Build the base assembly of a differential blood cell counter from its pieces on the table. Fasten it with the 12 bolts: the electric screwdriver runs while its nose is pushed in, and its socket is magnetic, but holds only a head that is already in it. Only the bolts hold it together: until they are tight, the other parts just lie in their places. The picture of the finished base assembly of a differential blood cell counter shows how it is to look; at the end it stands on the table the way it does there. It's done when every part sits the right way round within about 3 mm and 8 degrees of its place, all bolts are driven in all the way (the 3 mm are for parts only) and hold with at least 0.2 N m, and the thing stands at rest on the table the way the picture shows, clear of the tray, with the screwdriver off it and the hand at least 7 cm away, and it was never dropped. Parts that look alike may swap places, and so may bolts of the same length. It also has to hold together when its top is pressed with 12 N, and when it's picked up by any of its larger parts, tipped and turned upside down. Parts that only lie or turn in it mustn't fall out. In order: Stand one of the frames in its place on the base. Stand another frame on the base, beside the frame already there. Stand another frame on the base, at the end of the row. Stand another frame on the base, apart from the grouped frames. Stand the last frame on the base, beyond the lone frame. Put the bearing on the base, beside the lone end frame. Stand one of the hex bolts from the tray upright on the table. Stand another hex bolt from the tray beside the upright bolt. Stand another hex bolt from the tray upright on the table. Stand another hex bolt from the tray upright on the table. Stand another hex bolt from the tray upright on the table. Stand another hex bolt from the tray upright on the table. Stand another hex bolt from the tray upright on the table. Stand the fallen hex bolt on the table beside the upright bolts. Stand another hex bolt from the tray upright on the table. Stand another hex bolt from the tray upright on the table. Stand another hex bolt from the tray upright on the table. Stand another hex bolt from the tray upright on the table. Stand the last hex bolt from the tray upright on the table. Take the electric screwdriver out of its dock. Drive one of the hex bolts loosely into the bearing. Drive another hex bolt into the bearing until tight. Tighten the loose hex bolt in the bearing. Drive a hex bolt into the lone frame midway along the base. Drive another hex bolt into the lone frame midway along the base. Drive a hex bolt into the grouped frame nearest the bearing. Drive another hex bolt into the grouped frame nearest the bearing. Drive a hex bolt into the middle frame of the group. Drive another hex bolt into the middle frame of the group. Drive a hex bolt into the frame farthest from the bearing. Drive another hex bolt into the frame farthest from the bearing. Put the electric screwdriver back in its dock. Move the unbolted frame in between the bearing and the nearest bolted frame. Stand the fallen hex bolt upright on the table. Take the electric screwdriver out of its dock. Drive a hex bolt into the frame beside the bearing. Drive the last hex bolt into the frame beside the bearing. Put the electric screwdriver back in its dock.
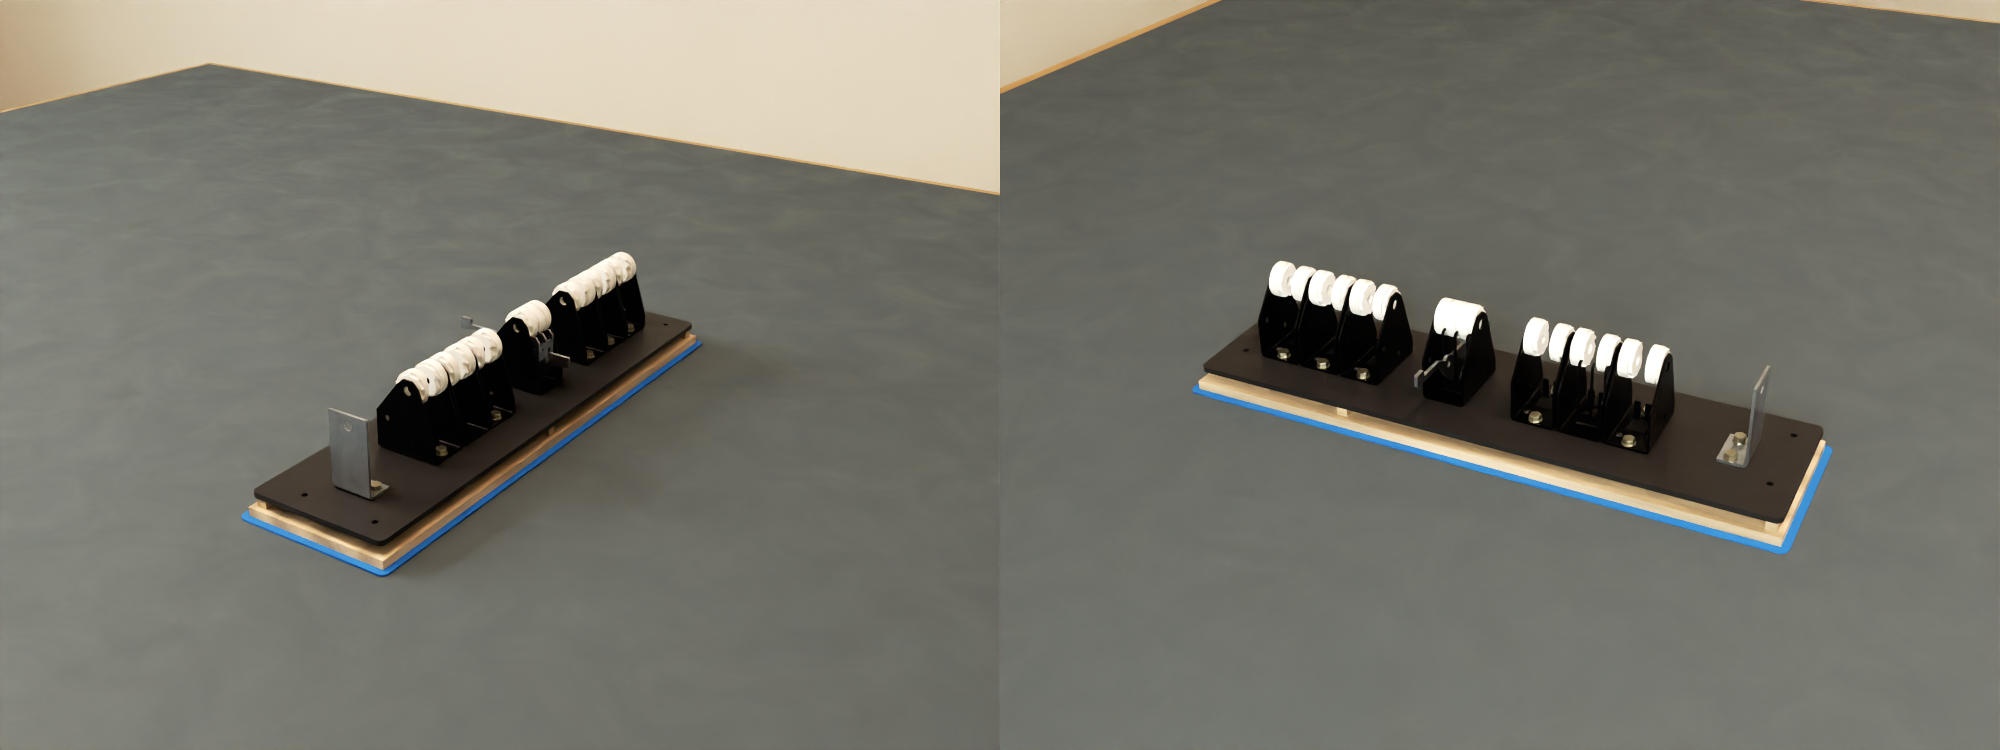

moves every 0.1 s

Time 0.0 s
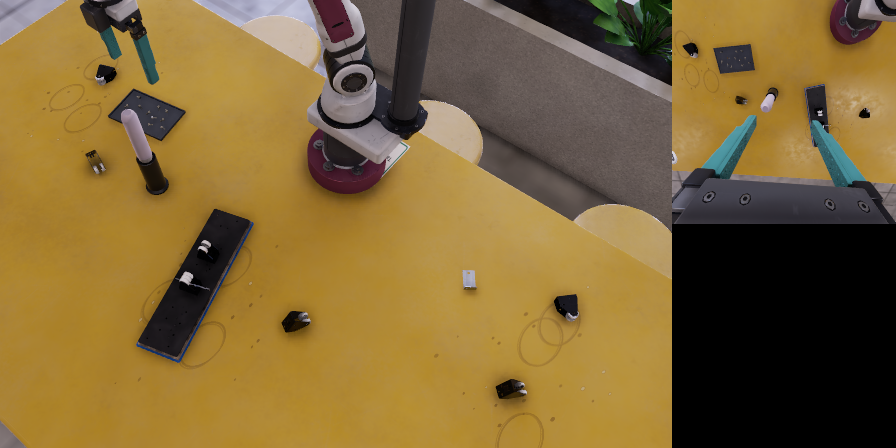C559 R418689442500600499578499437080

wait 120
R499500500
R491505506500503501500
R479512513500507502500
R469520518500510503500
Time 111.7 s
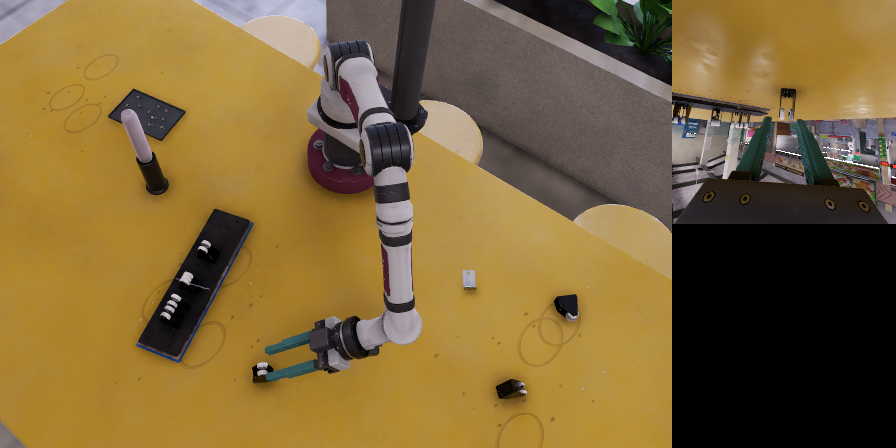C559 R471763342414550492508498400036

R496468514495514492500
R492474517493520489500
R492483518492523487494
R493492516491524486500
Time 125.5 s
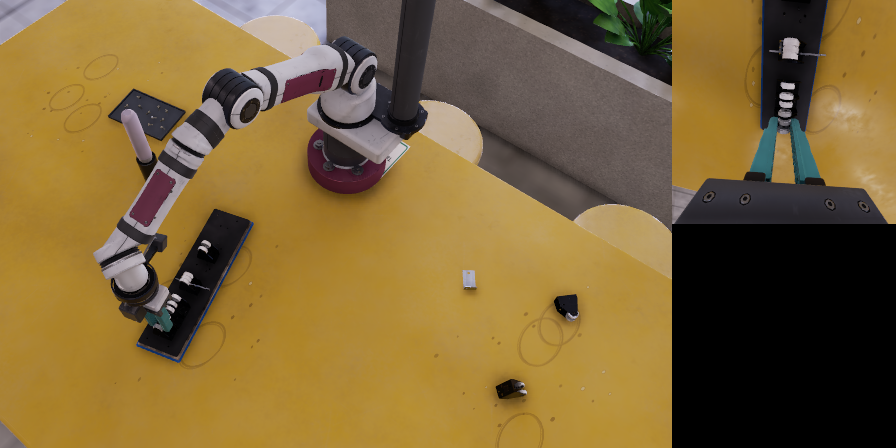C559 R422765361500600499593500463018

hold
R500501499
hold
R501502500
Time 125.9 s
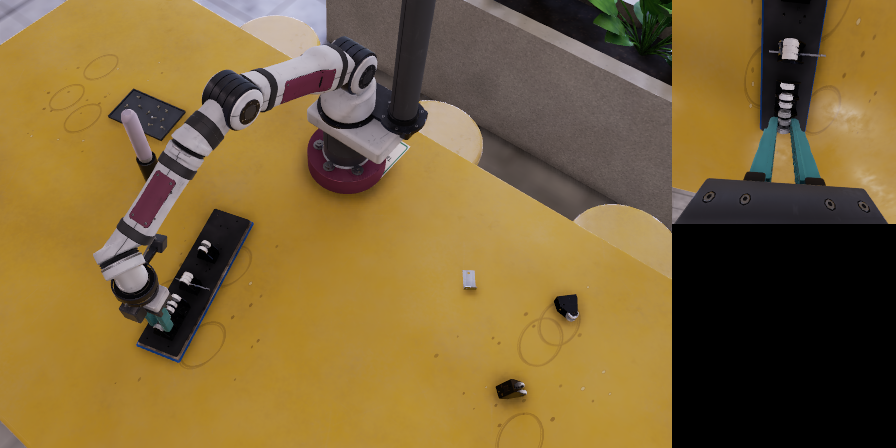C559 R423765361500600500593500463018

hold
R501501501
R500501501
R499501501
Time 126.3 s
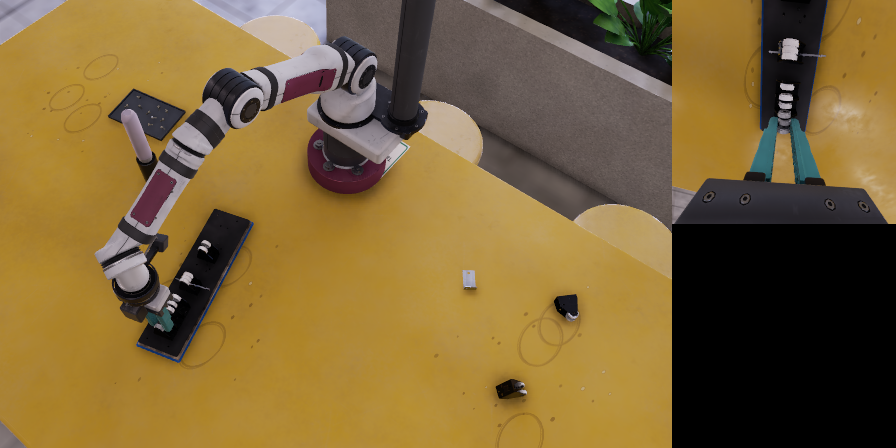C559 R423766361500600499593500463018

hold
R498501500
hold
R498500499
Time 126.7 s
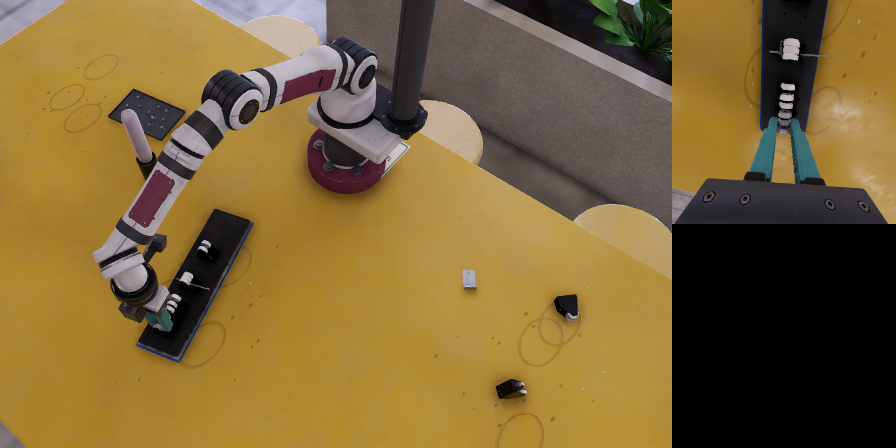C559 R422766361501600500593499463018

R499500499
R500500499
hold
R501499500
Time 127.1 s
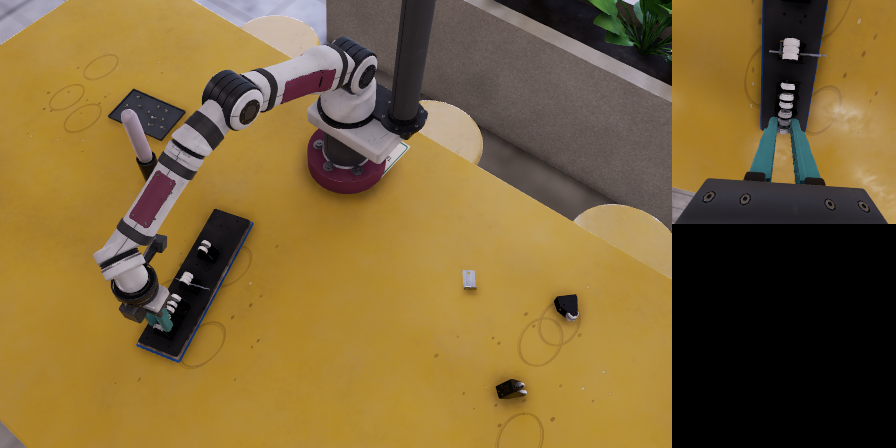C559 R422766361500600500593500463018

R501500501
R500500502
hold
R499500502
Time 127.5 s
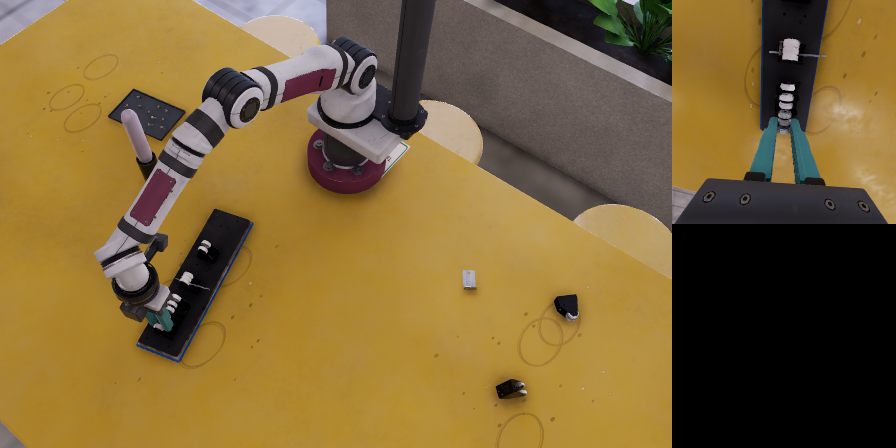C559 R422765361500600499593499463018

R499500501
R499500500
hold
hold
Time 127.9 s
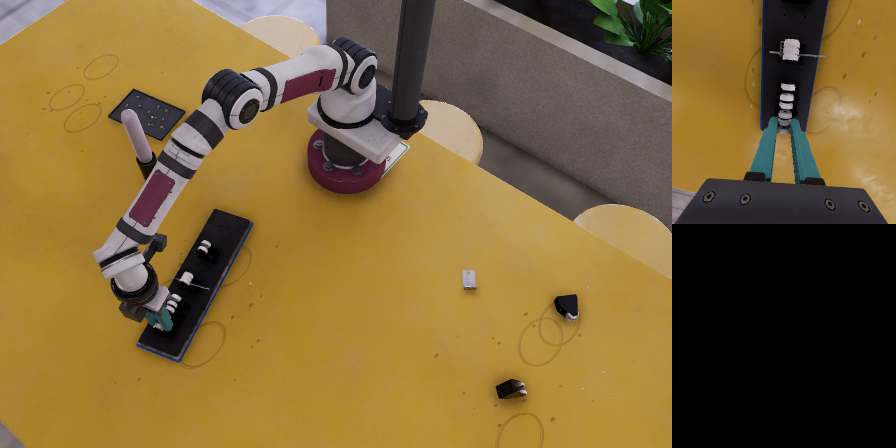C559 R422766361501600500593499463018

R500499500
hold
hold
R500500500
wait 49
R500500500500500500514
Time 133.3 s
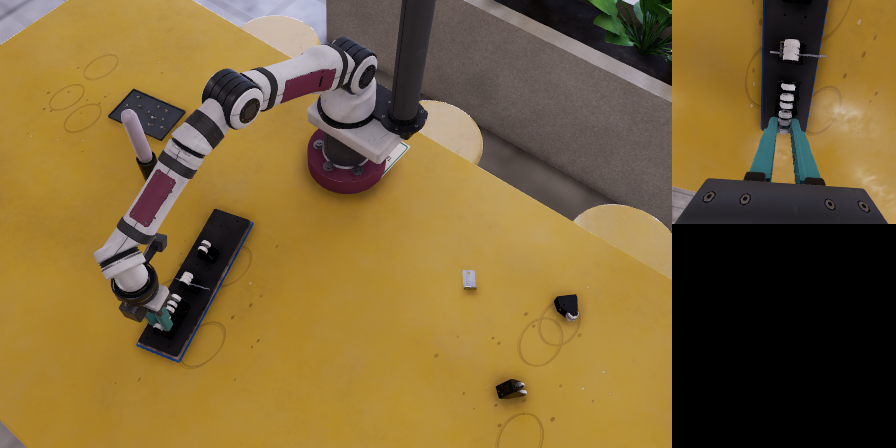C559 R422765361500600500593500463018

R500500500500500500509
hold
hold
hold
hold
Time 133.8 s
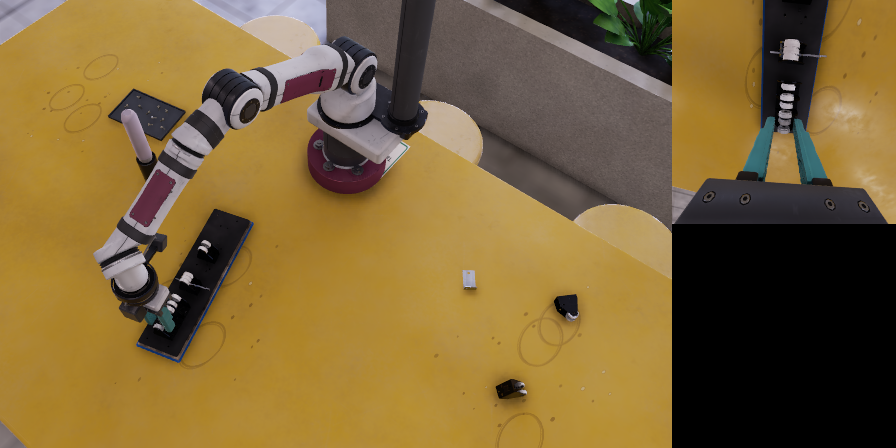C559 R422765361500600500593500463027

R500495500
R500487500
R504480497
R511478491499502499500
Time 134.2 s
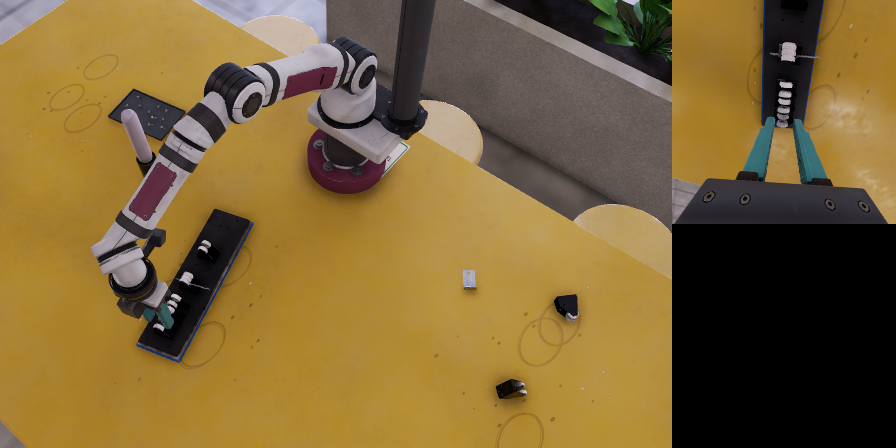C559 R423760360500600499593500463027

R522479483498505497509
R532483475498508495500
R539488470498509494500
R543493469498510493500
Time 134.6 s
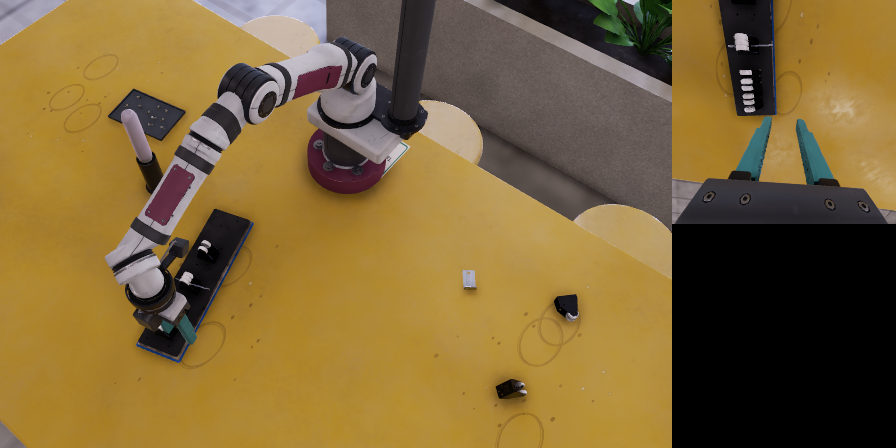C559 R437753350506600496588493453036

R546494469498510492500
R548494471499510492500
R550493473499510492500
R552494477499510492500
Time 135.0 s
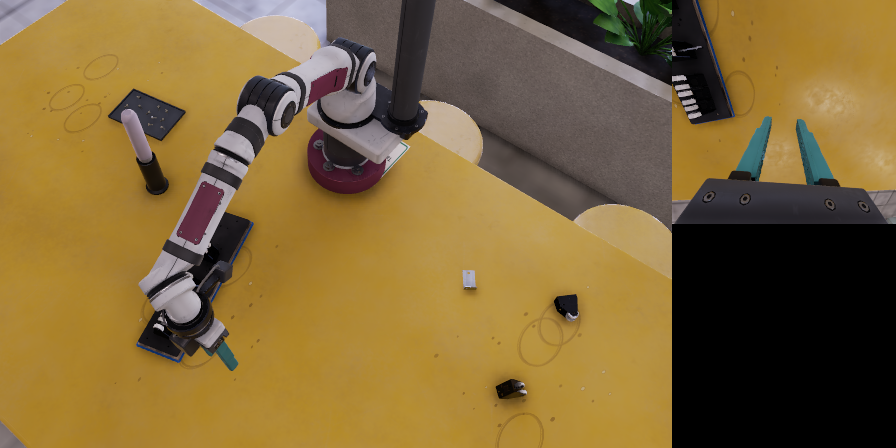C559 R457750338515599494579484441036

R553495479500510492500
R553497481501510492500
R553498483502510491500
R553497485502510491500
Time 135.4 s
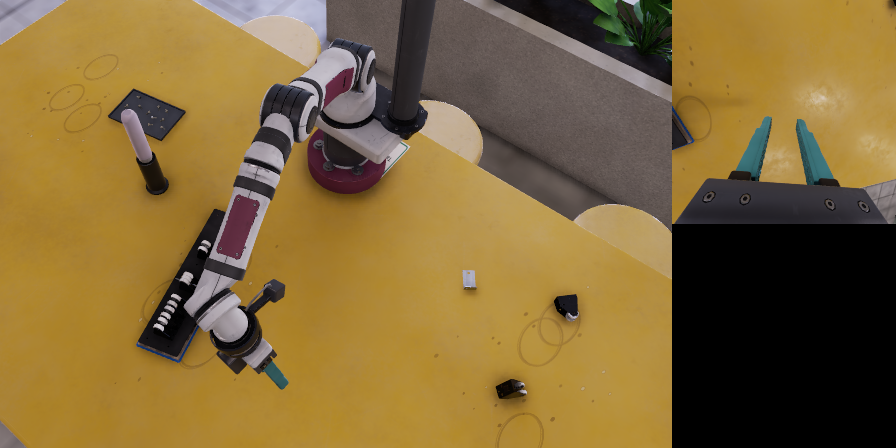C559 R478749331524597493568478430036

R555498486502510491500
R557500488503510491500
R557503490504510491500
R556504491504509491500
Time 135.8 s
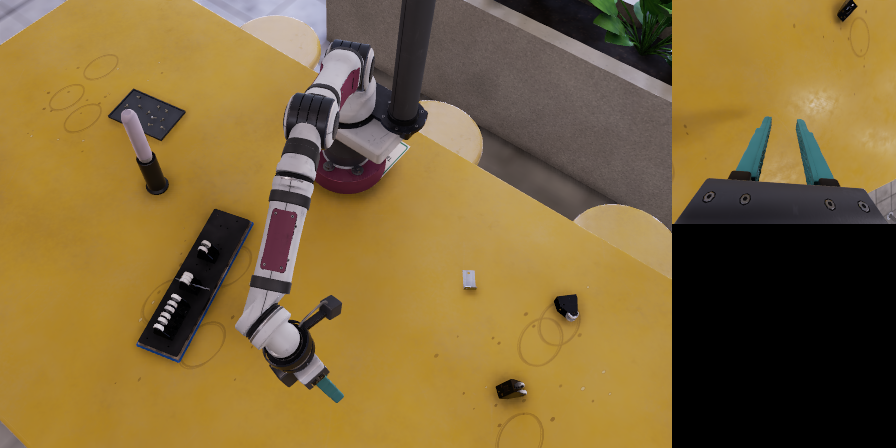C559 R501749327534594494555475420036

R555505493505509492500
R554506494505509492500
R554507497506509492500
R553506501507509491500
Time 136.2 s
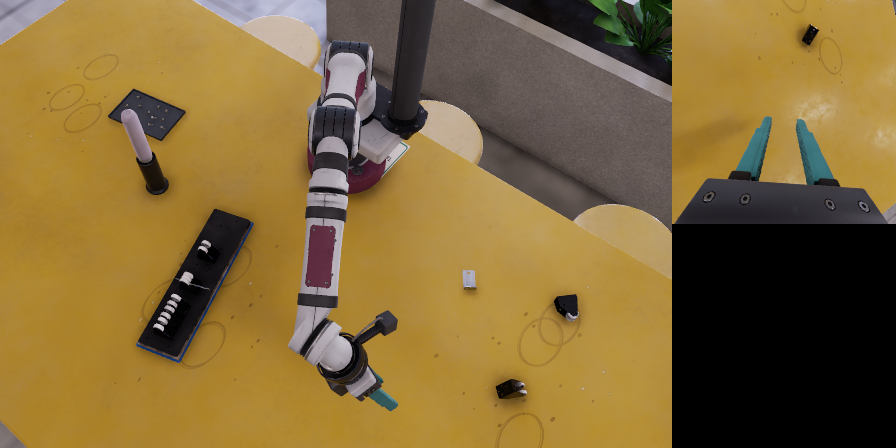C559 R523752325543590497542477412036

R552507504507509492500
R553510505508509492500
R553513506508509492500
R553514509509508493500
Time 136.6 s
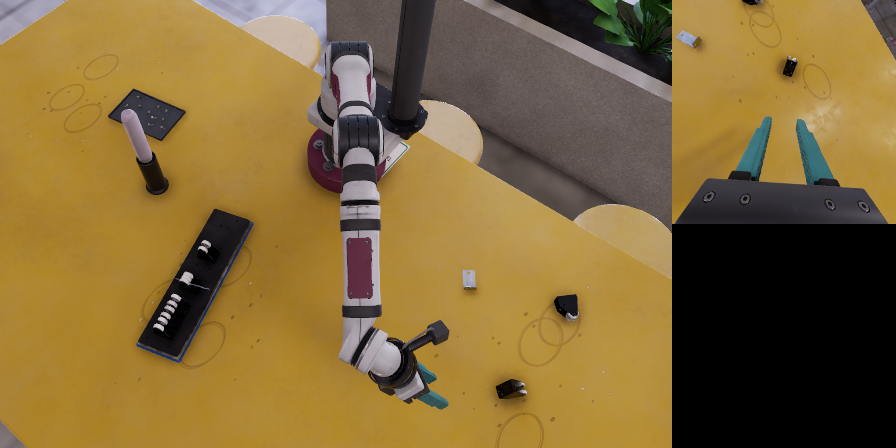C559 R545755327551586501529484406036

R553515510509508493500
R553516510510508493500
R550516511510508494500
R545517512509507495500
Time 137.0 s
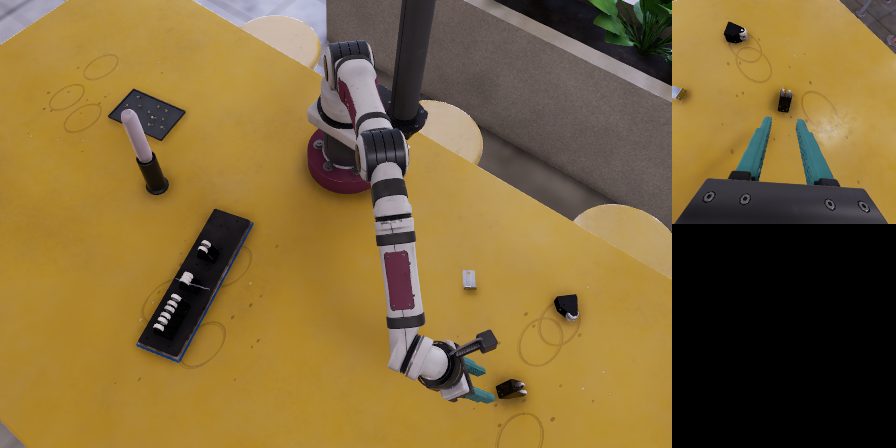C559 R565762332558581507518496402036

R535515511506505496500
R522512506504503497500
R511507502
hold
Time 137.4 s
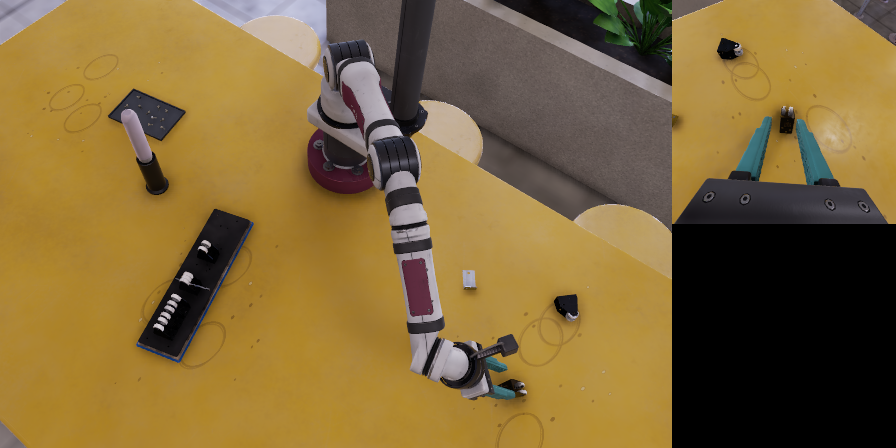C559 R574766334561579509514501401036

R501501500
hold
hold
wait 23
R502503499
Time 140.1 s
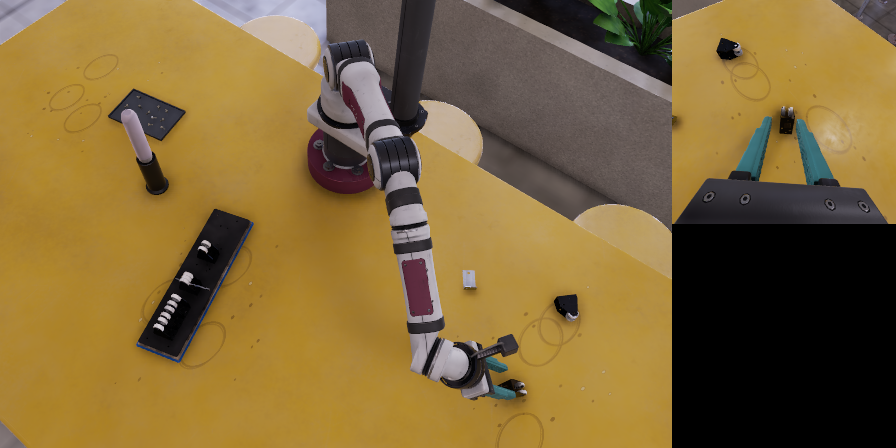C559 R574766334561579509514501401036

R505509497
R508514497
R509515498
R510513499
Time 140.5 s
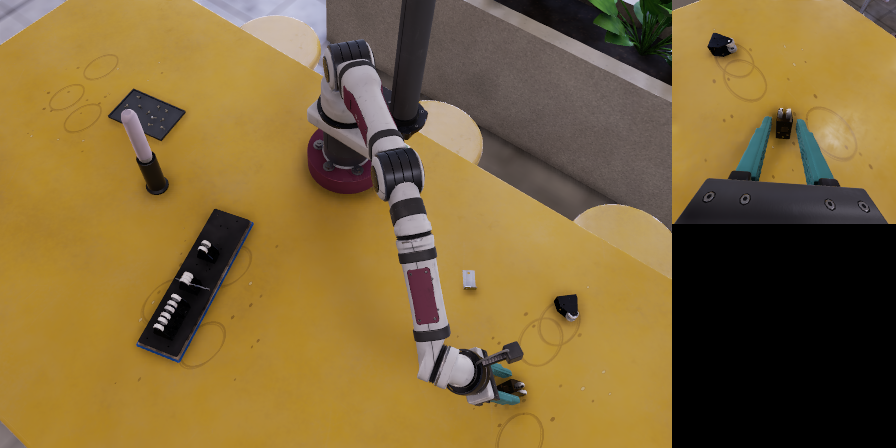C559 R577771333561579510514501401036

R510512500
R508510501
R506507500
R504504500
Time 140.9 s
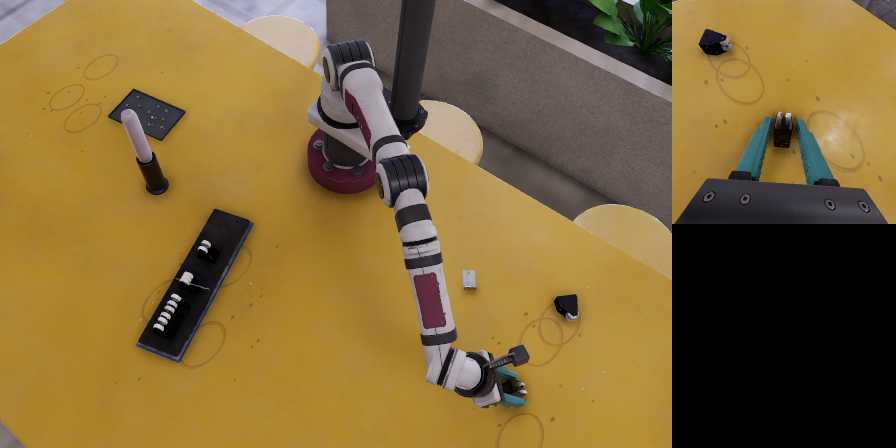C559 R580775333561579509514501401036

hold
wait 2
R500500500500500500464
hold
hold
